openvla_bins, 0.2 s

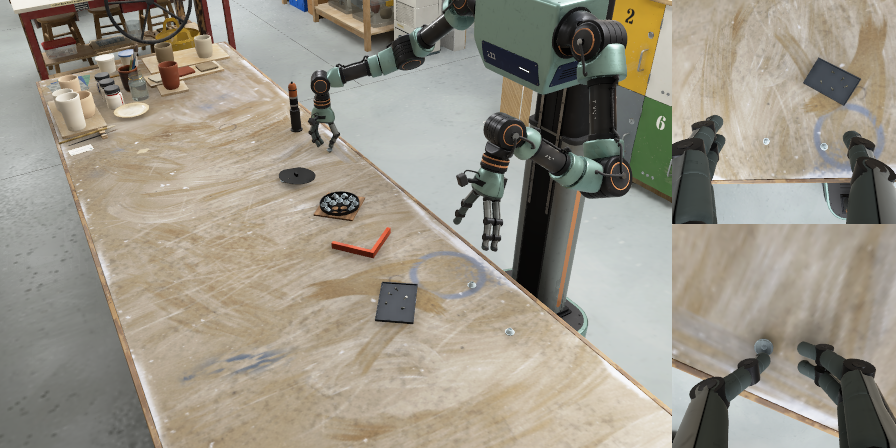R -39 -298 2338, 6 82 57, -87 -24 44, 29, tips 0 -24 146, 12 23 147, -12 23 147. L 312 16 1444, -22 92 33, -31 -38 87, 126, tips 0 75 145, 12 -74 147, -12 -74 147. Base. Camera 1108, -6 -82 -57

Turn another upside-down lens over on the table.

129 129 130 128 128 128 60 128 128 128 128 128 128 128 128 128 128 128 128 128 128 128 255 128 128 128 128 128 128 128 128 128 128 128 128
